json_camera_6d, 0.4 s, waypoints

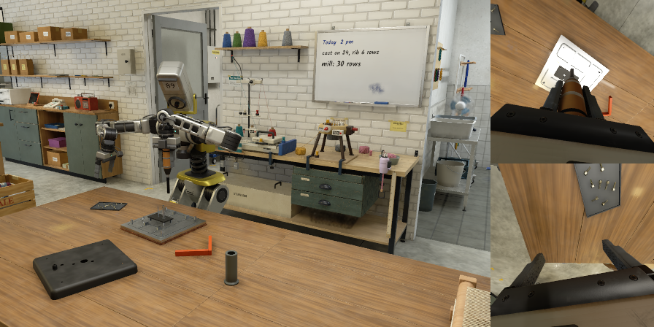R -723 47 2005, -25 93 28, -24 22 -94, 110. L -337 3 1699, -1 97 24, 96 7 -28, 36. Base. Camera 666, 0 -97 -24
{"right": {"position": [-0.723, 0.047, 2.005], "rotation": [0.938, 0.305, -0.164, -0.239, 0.225, -0.945], "gripper": 0.110}, "left": {"position": [-0.337, 0.003, 1.699], "rotation": [0.286, -0.229, 0.931, 0.958, 0.074, -0.276], "gripper": 0.036}, "base": [0.000, 0.000, 0.000]}

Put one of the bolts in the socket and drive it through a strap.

{"right": {"position": [-0.728, 0.044, 2.019], "rotation": [0.930, 0.313, -0.194, -0.271, 0.223, -0.936], "gripper": 0.110}, "left": {"position": [-0.351, 0.002, 1.701], "rotation": [0.286, -0.229, 0.930, 0.958, 0.074, -0.277], "gripper": 0.000}, "base": [0.003, 0.000, 0.126]}
